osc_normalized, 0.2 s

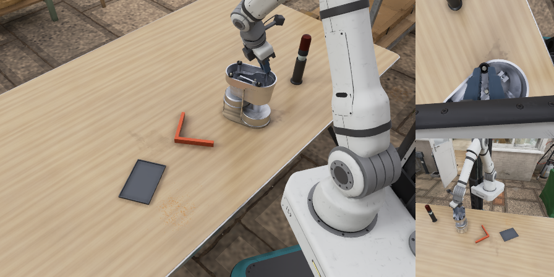R 61 -513 961, -40 -7 -91, -19 98 1, 10. Base. Camera 508 372 1679, -19 -65 -74, -96 27 1

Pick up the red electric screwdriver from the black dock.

[0.000, 0.000, 0.000, 0.000, 0.000, 0.000, 0.81, 0.000, 0.000, 0.000]
